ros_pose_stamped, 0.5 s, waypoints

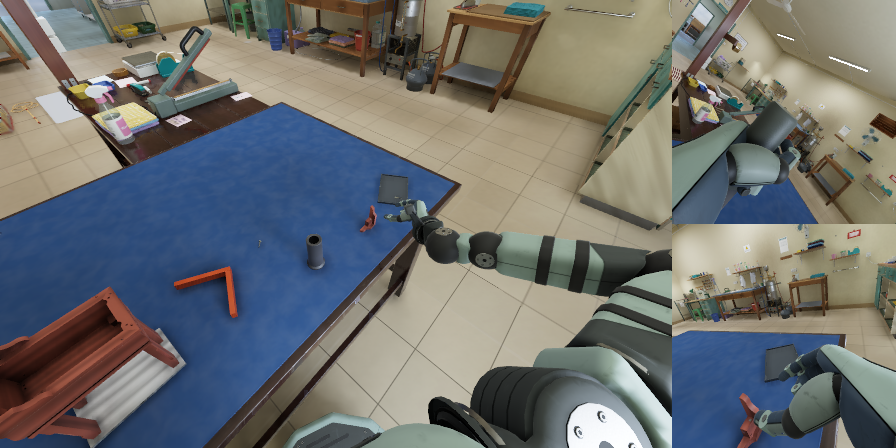R 523 -359 865, 76 41 -51, 47 -88 0, 27, tips 13 12 104, 13 66 106, 5 36 62, -8 34 55. L 591 306 1214, 17 -98 5, -99 -17 -3, 0, tips 29 -54 86, 17 -31 59, 4 -30 58, -7 -27 53. Base. Head -23 48. Camera 126 -30 1362, 62 -26 -74, -38 -92 0
right_pose: {position: {x: 0.5230, y: -0.3592, z: 0.8652}, orientation: {x: -0.843, y: -0.212, z: -0.480, w: 0.119}}
right_gripper: {position: 0.0266}
right_thumb: {thumb_x: 0.0127, thumb_y: 0.0121, thumb_z: 0.1045}
right_index: {index_x: 0.0127, index_y: 0.0663, index_z: 0.1055}
right_middle: {middle_x: 0.0053, middle_y: 0.0365, middle_z: 0.0625}
right_ring: {ring_x: -0.0082, ring_y: 0.0336, ring_z: 0.0553}
left_pose: {position: {x: 0.5907, y: 0.3062, z: 1.2136}, orientation: {x: 0.520, y: -0.451, z: 0.560, w: 0.461}}
left_gripper: {position: 0.0000}
left_thumb: {thumb_x: 0.0292, thumb_y: -0.0539, thumb_z: 0.0857}
left_index: {index_x: 0.0169, index_y: -0.0307, index_z: 0.0585}
left_middle: {middle_x: 0.0040, middle_y: -0.0301, middle_z: 0.0578}
left_ring: {ring_x: -0.0073, ring_y: -0.0271, ring_z: 0.0529}
base: {forward: 0.0000, left: 0.0000, turn_left: 0.000}
head: {pan: -0.394, tilt: 0.837}

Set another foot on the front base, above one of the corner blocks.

right_pose: {position: {x: 0.5287, y: -0.3556, z: 0.8109}, orientation: {x: -0.840, y: -0.212, z: -0.485, w: 0.120}}
right_thumb: {thumb_x: 0.0128, thumb_y: 0.0125, thumb_z: 0.1045}
right_index: {index_x: 0.0128, index_y: 0.0662, index_z: 0.1051}
right_middle: {middle_x: 0.0053, middle_y: 0.0364, middle_z: 0.0627}
right_ring: {ring_x: -0.0082, ring_y: 0.0336, ring_z: 0.0549}
left_pose: {position: {x: 0.5911, y: 0.3061, z: 1.2138}, orientation: {x: 0.521, y: -0.452, z: 0.559, w: 0.460}}
left_thumb: {thumb_x: 0.0292, thumb_y: -0.0556, thumb_z: 0.0855}
left_index: {index_x: 0.0178, index_y: -0.0375, index_z: 0.0466}
left_middle: {middle_x: 0.0049, middle_y: -0.0390, middle_z: 0.0468}
left_ring: {ring_x: -0.0092, ring_y: -0.0373, ring_z: 0.0441}
base: {forward: 0.0001, left: -0.0002, turn_left: 0.000}
head: {pan: -0.392, tilt: 0.837}
